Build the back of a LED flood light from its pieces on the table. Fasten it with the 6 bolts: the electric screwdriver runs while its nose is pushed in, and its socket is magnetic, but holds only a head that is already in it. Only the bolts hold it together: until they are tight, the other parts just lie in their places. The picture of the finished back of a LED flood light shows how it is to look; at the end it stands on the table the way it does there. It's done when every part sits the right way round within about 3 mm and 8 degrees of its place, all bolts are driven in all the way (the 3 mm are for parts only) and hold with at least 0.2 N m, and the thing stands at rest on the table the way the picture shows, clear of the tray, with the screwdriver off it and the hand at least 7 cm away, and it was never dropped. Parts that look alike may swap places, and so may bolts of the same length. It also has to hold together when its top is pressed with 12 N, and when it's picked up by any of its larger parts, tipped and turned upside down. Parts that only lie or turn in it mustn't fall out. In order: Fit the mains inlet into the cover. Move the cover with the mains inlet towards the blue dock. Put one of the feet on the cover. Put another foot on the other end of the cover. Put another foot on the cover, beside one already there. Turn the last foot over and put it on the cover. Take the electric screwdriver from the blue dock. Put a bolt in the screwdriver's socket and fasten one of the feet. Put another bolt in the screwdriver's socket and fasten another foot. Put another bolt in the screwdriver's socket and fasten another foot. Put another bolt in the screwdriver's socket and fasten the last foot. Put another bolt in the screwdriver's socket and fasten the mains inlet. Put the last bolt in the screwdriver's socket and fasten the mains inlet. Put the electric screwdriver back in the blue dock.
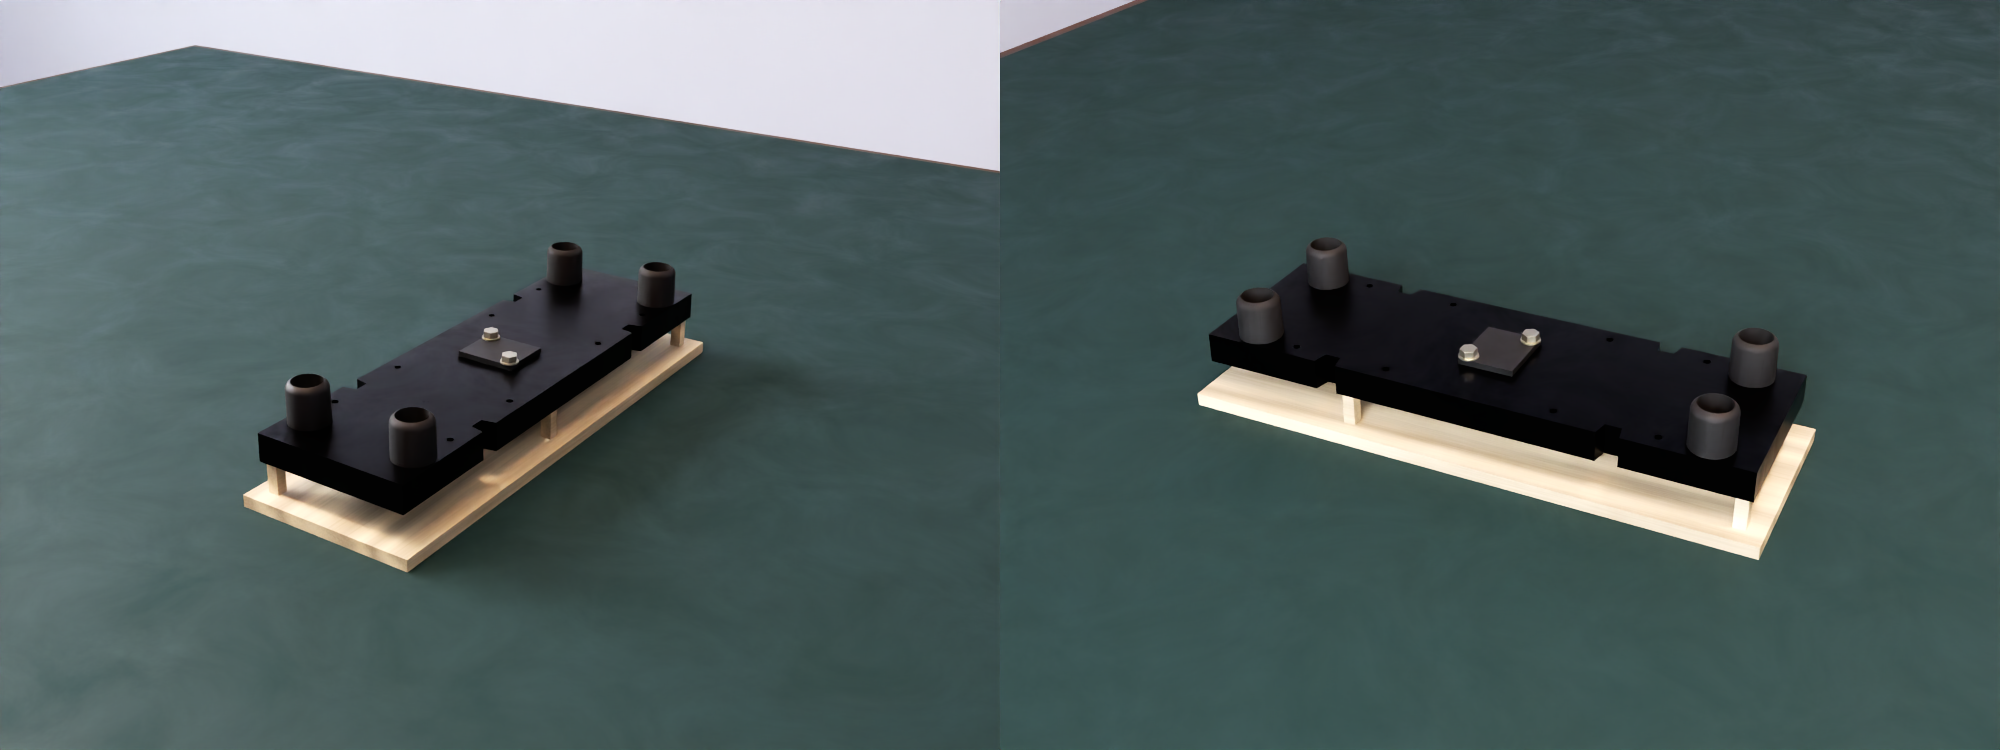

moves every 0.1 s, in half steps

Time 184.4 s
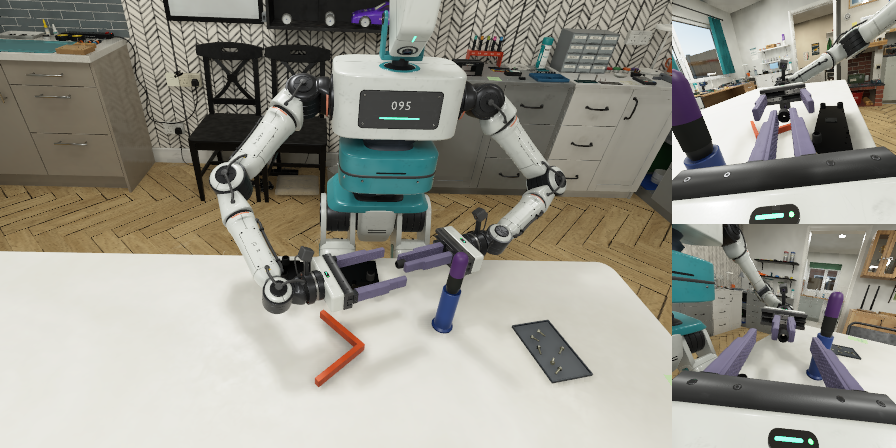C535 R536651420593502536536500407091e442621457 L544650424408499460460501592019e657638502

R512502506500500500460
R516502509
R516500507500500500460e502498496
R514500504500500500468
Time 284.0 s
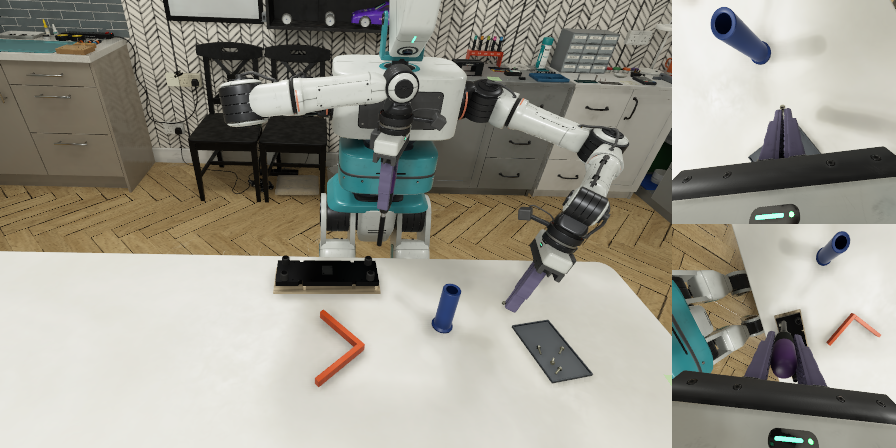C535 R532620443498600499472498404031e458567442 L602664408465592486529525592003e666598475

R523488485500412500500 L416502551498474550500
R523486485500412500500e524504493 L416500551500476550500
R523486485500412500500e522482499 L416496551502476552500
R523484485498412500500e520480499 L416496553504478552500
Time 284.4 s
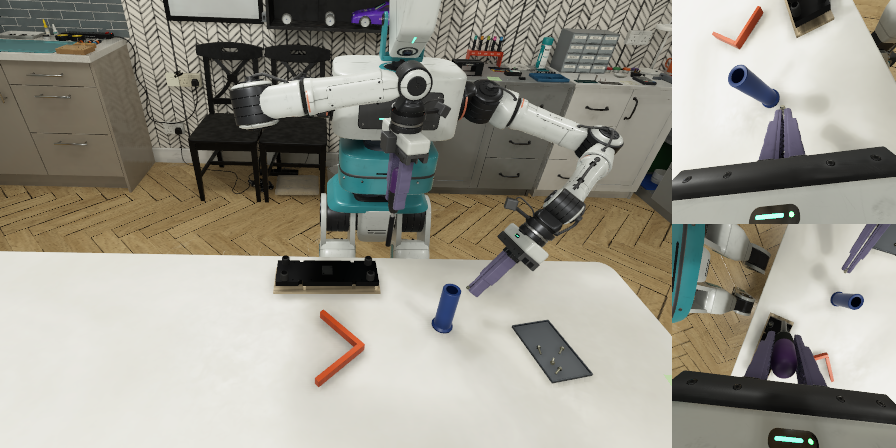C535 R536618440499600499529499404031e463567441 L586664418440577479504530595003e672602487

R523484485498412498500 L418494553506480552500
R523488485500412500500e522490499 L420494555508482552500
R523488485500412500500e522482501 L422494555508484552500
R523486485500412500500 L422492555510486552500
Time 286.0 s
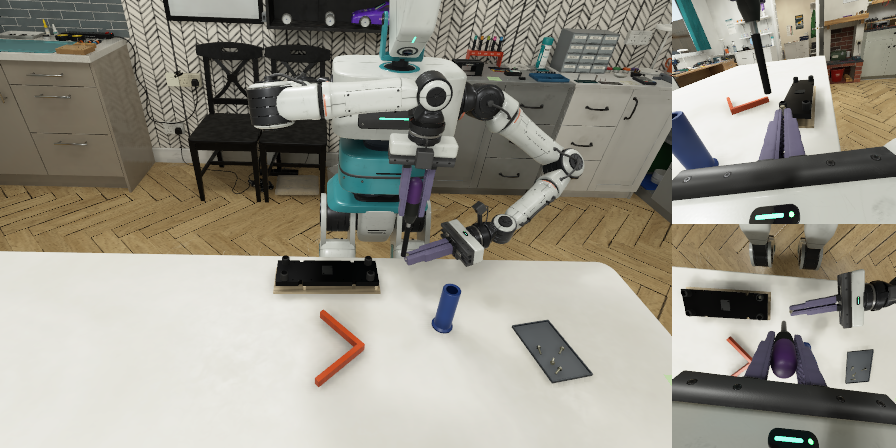C535 R546621433501600498600499494031e471566439 L551662442406517469469501595003e667627507

hold
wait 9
R504500508
R509504518
R515506527
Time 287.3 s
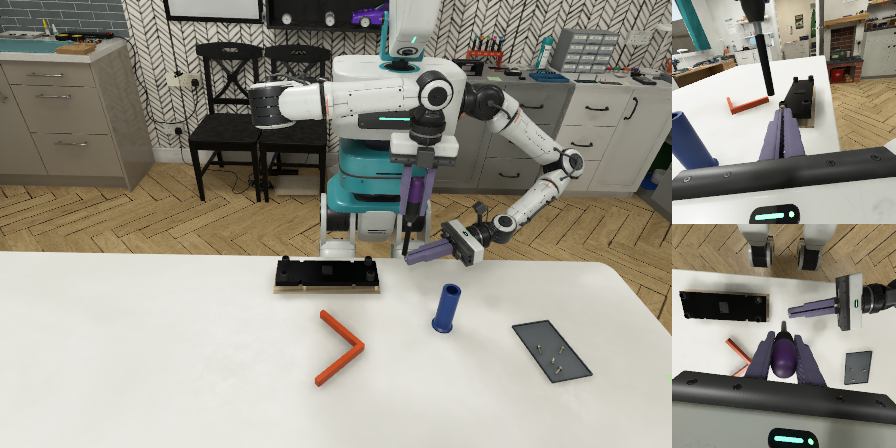C535 R547621435501600498600499494031e472566439 L551662442406517469469501595003e667627507

R515508529
R513508524
R509508516
R506506508
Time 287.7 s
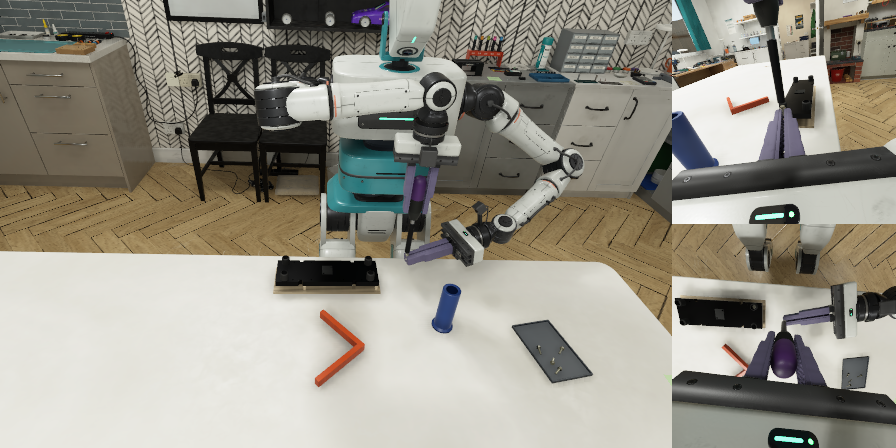C535 R550623440501600498600499494031e475566439 L551662442406517469469501595003e667627507

R502504502
hold
R500502500
R500504500
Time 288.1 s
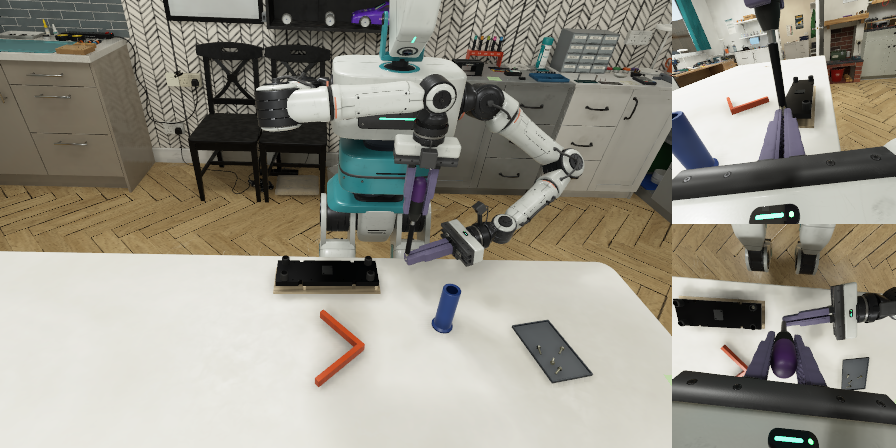C535 R550624441501600498600499494031e475567439 L551662442406517469469501595003e667627507

R500506500500506500500
R500504500500532500500
R500502498500562500500
R500502498500580500500
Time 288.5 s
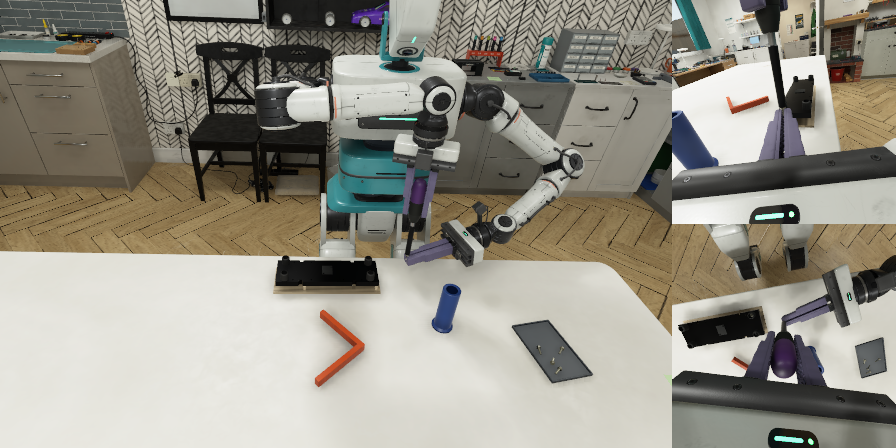C535 R550625440501600498593499463031e475566439 L551662442407517469468501595003e667627507

R500502500500586500500
R500500500500588500500e498478506
R500500500500590500500
R500500500500590500500
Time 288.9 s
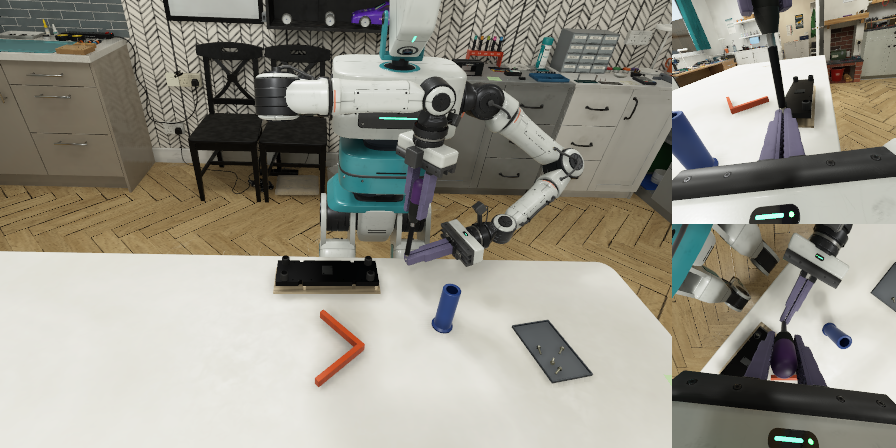C535 R549625441500600498550499413031e474562440 L551662442407517469469501595002e667627507

R500500500500584500500
R500498500500552500500
R500498500500518500500
R500498500
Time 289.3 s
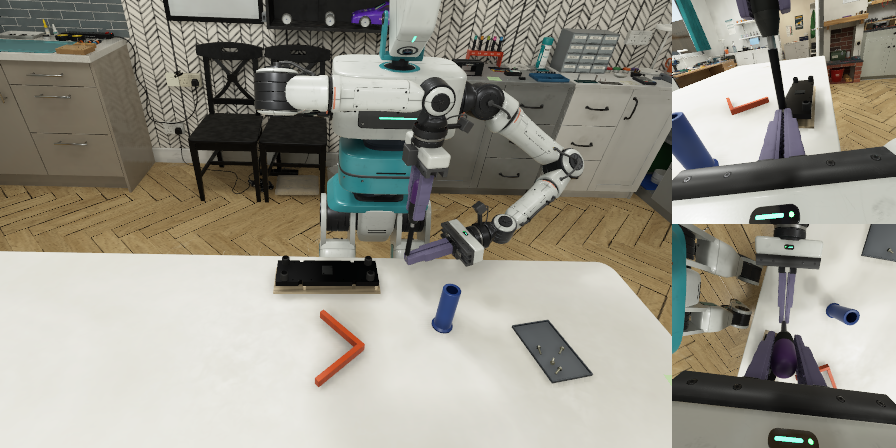C535 R549625441499600498520498402031e474560441 L551662442406516469469501595003e667627507

hold
hold
hold
hold
hold
hold
hold
hold
hold
hold
L500500500
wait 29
L500502500500500500515
L500502500500500500511
hold
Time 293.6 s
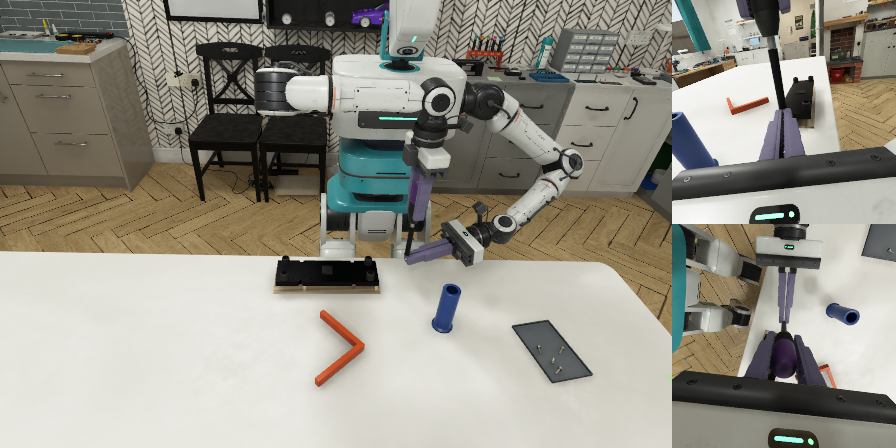C535 R549625441499600498520499402031e474561441 L550662442406516469469501595003e667627507

hold
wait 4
R500498500
R500492500
R500482500
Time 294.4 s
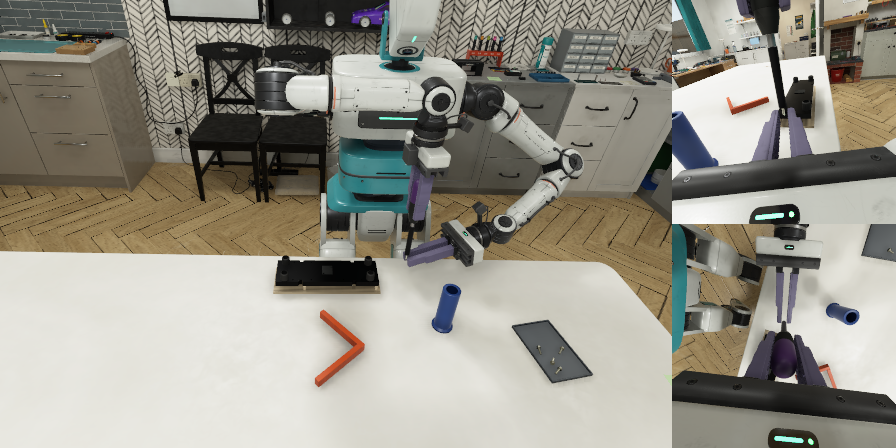C535 R549625441499600498520499402031e474560441 L551662442406517469469501595014e667627507

R500470500
R500460500
R500462500
R500472502
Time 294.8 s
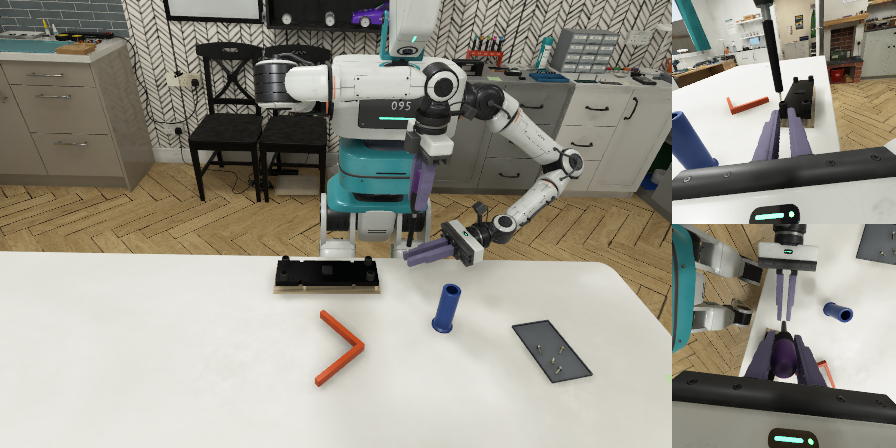C535 R549617441499600498520499402031e475557442 L551662442406517469469501595014e667627507

R500486502
R500494500
hold
hold
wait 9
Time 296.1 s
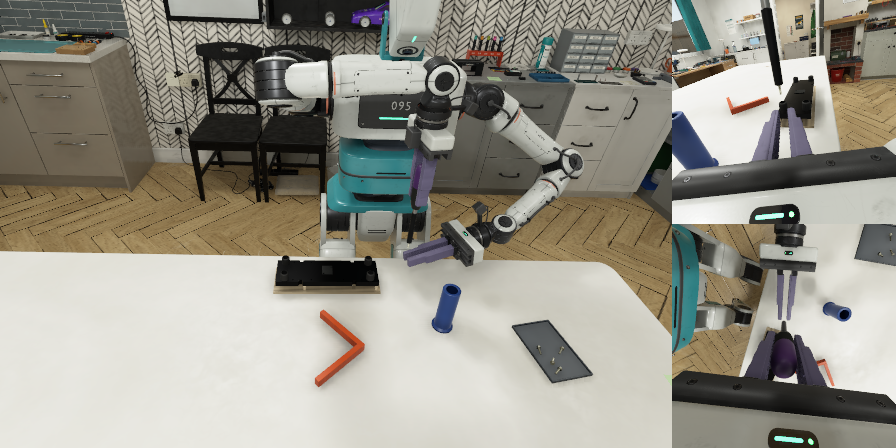C535 R549616441499600498520499402031e475556442 L551662442406517469469501595014e667627507

R500500500500504500500
R494500498500516500500
R484502493500530500500
R472504489500554500500e470486511
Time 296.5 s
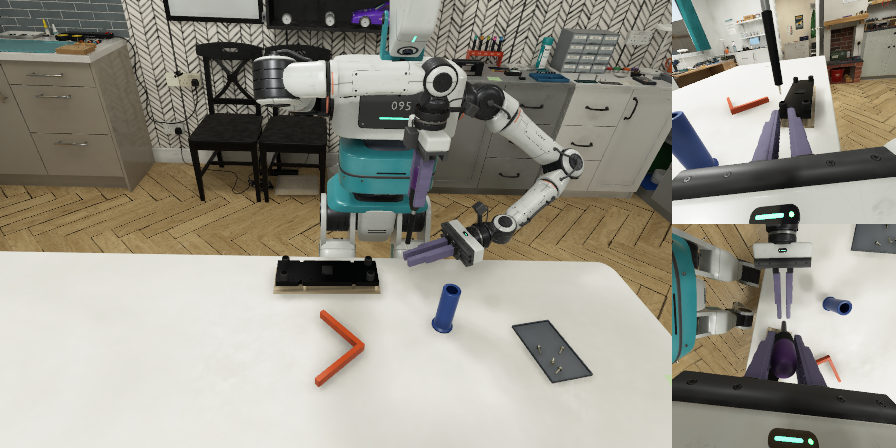C535 R548616441499600498512499401031e473556443 L551662442406517469469501595014e667627507

R462506487500574500500 L496500502
R458506485498584500500 L484498503500502496500
R458506485500586500500 L468498503500504492500
R462506485500582500500 L450498504500508490500
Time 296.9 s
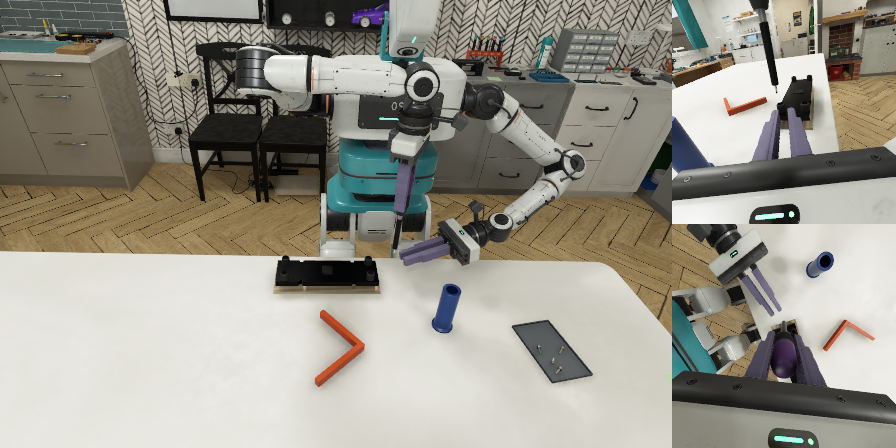C535 R540618438499600498458498409031e465553446 L548662443406518470470502595014e667626503

R464506485500576502500 L436500506502510488500
R466506487500568502500 L434500506502510486500
R470506489500560500500 L438496506502512488500
R472506491500554500500e478488513 L440496508502512488500
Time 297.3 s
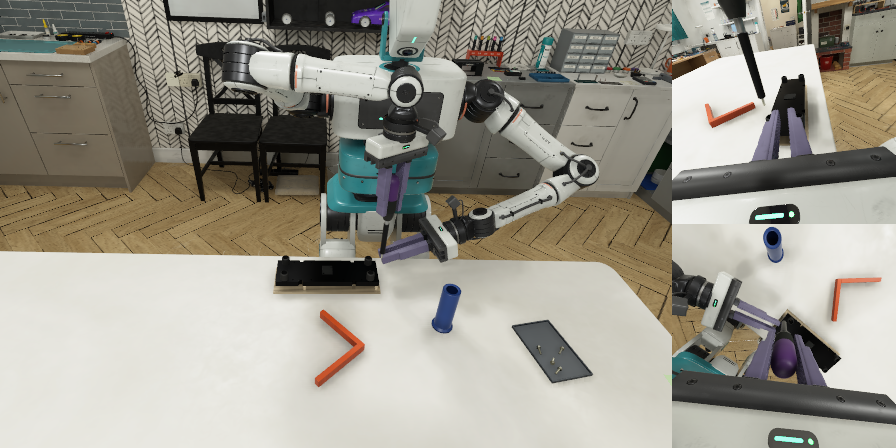C535 R532620436498600500414499450031e459552448 L533661444406527478478503597014e662620482

R474510493500552500500 L438498508502512488500
R478518493500546500500 L432498508502514486500
R480528493500542500500 L426500508503514484500e404402381
R486532496500528500500 L432508506502514486500
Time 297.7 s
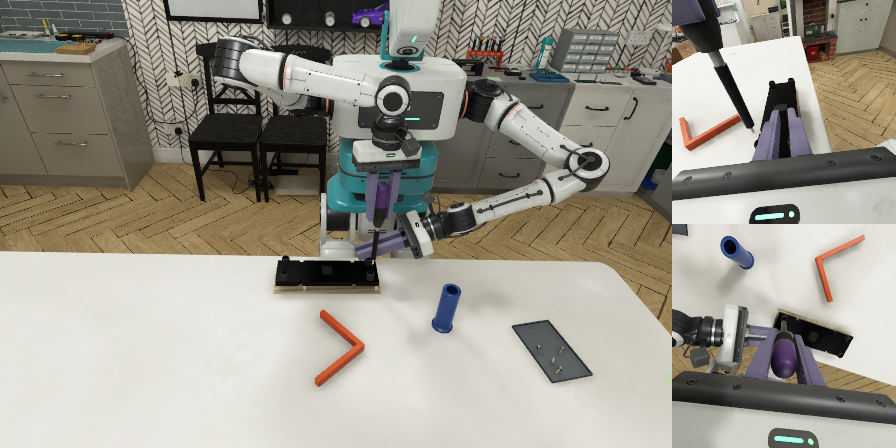C535 R528623435498600501402499480031e455551450 L520660445407535486486503599014e647603457

R496530498 L442520506502512488500
R502520500500502500500 L462530505500508492500
R500508500 L484536501
L498530502
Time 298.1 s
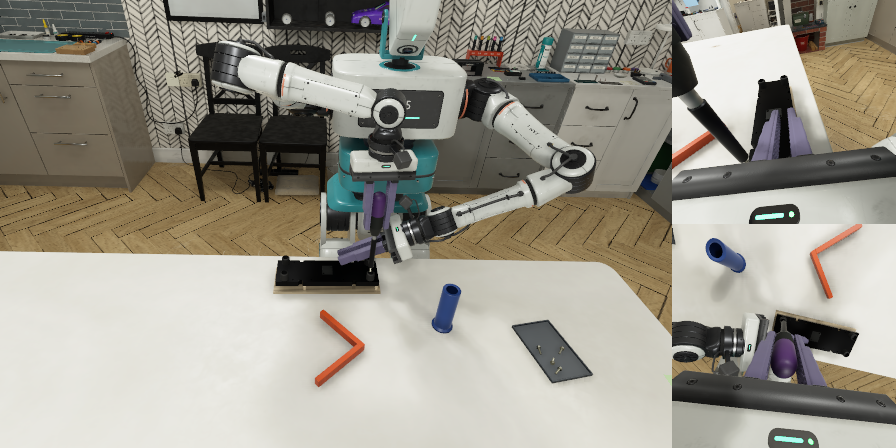C535 R526629434499600501401499489031e454552449 L509666446409542493494503600014e635602449

L502518500
L500508498
hold
L500502502
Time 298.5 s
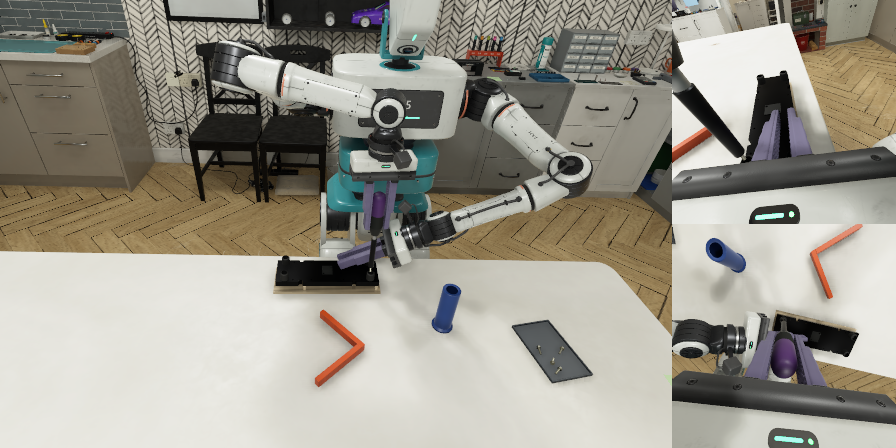C535 R527629434499600501401499488031e454552449 L509668446409542493494503600014e635604450

hold
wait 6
R502506500
R504512498
R502516498
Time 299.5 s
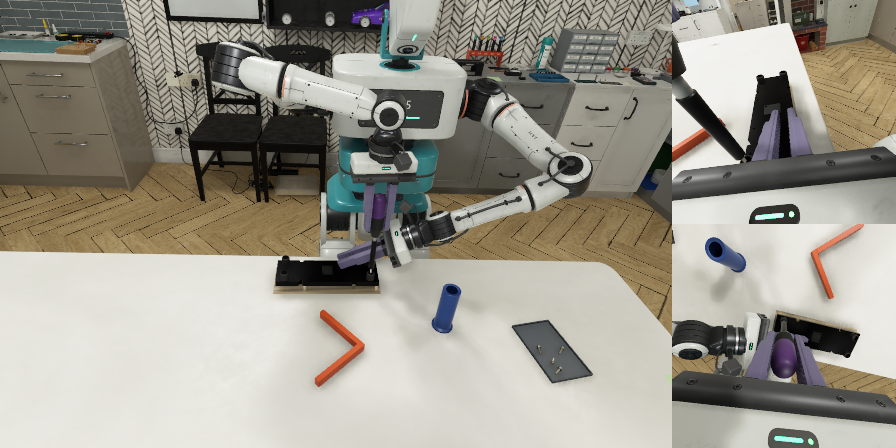C535 R527630434499600501401499488031e455553449 L509668446409541493494503600014e635604450

R500516498
R498514500
R498508500
R500504500
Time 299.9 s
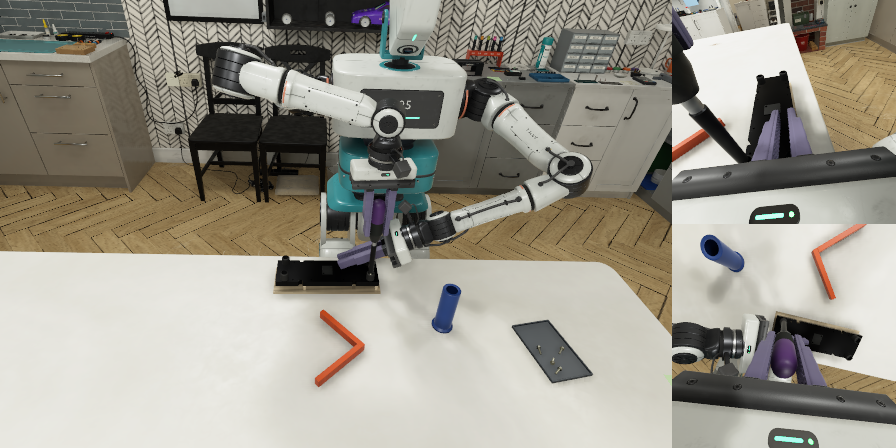C535 R527633434499600501401499488031e455554448 L509668446409541493494503600014e635604450

R500504500
hold
hold
R500504500
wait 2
R500500500
R500496500
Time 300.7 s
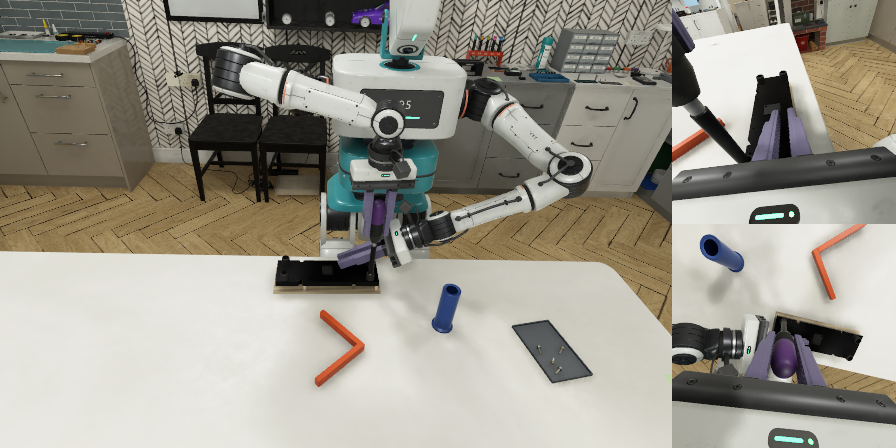C535 R527634434499600501401499488031e455555448 L509668446409541493494503600014e635604450

R500494500
hold
R500498500
R500504500
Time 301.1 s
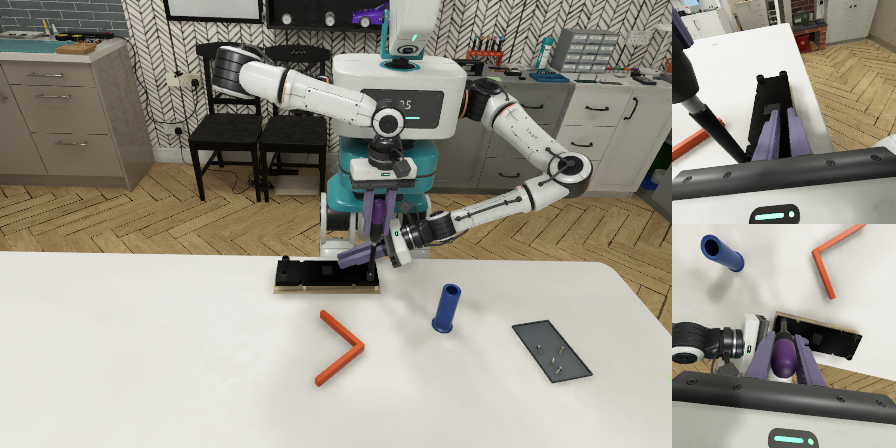C535 R527633434499600501401499488031e455554448 L509668446409541493494503600014e635604450

R500506502
hold
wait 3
R500502500500500500500
R500498500
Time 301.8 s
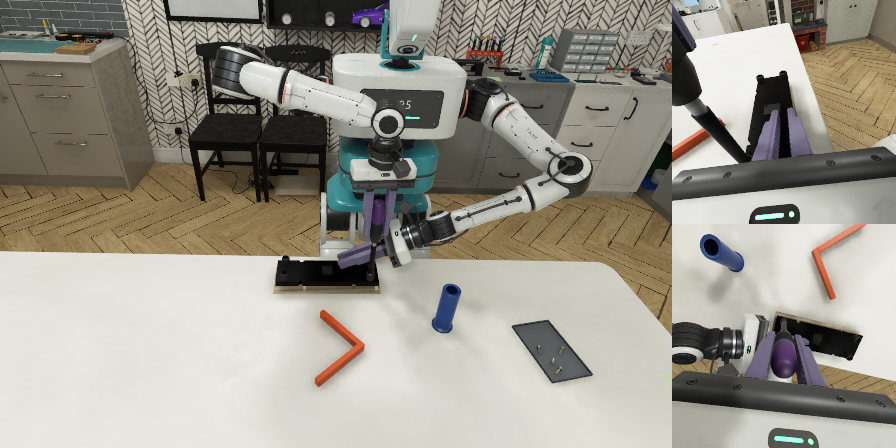C535 R527634434499600500401499488031e455554448 L509668446409541493494503600014e635604450

R500494500
hold
hold
R500500500
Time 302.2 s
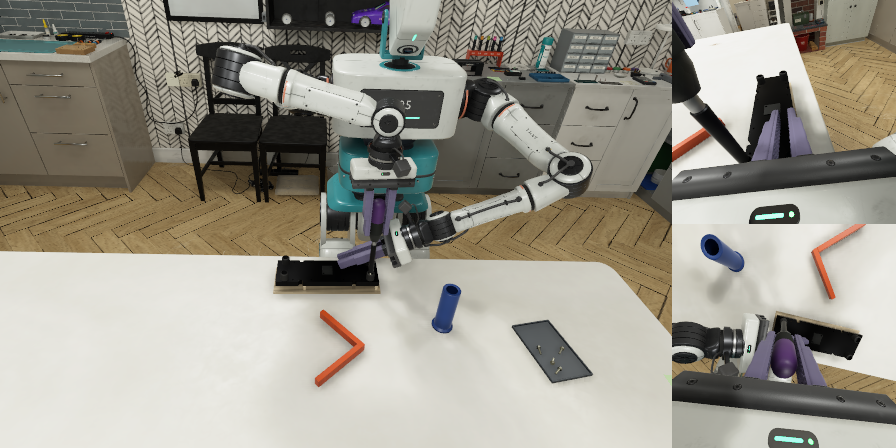C535 R527633434499600500401499488031e455554448 L509668446409541493494503600014e635604450

R500506500
hold
R500502500
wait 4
R498498500
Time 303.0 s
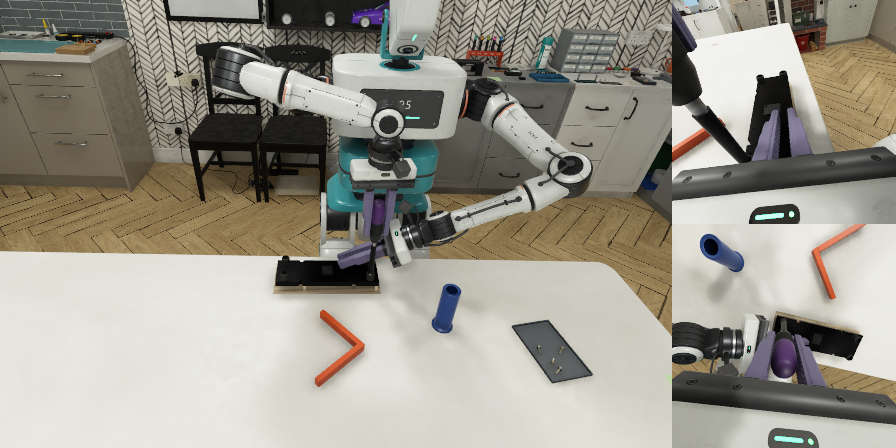C535 R527634434499600500401499488031e455555448 L509668446409541493494503600014e635604450

R498494500
hold
hold
R500502498
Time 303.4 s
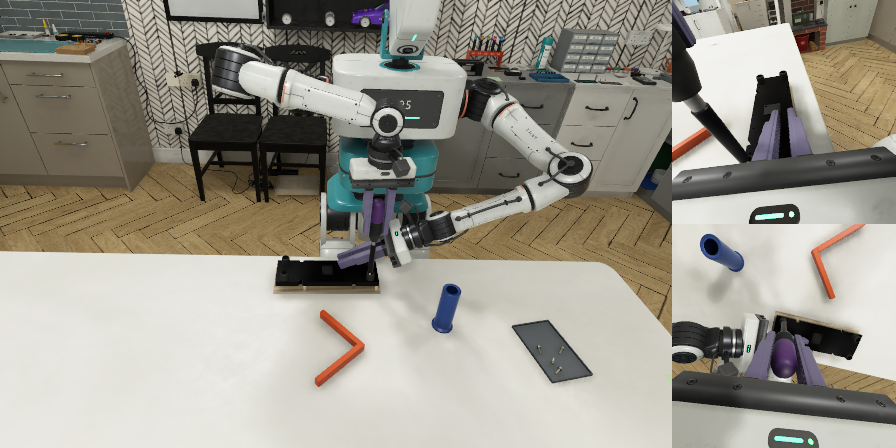C535 R527633434499600500401499488031e454554448 L509668446409541493494503600014e635604450

R500508498
hold
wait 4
R500502500
R502498502
